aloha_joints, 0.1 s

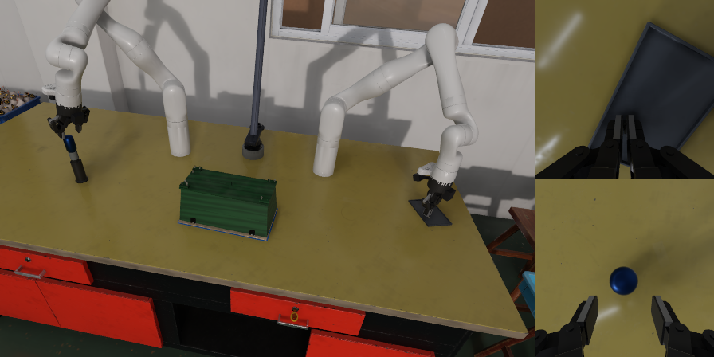R joints -65 34 -66 104 54 81 48, 376 -594 231, -17 -39 -91, -92 40 0, 54. L joints -85 47 -36 105 40 41 162, 275 725 33, 0 0 -100, -70 72 0, 4. Camera 1310 262 809, -81 -11 -58, -17 98 5
[-1.477, 0.821, -0.623, 1.834, 0.706, 0.719, 2.825, 0.05, -1.138, 0.591, -1.155, 1.810, 0.948, 1.418, 0.844, 0.63]

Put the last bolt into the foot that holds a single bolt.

[-1.490, 0.828, -0.624, 1.823, 0.706, 0.726, 2.842, 0.06, -1.138, 0.591, -1.155, 1.810, 0.948, 1.418, 0.844, 0.63]
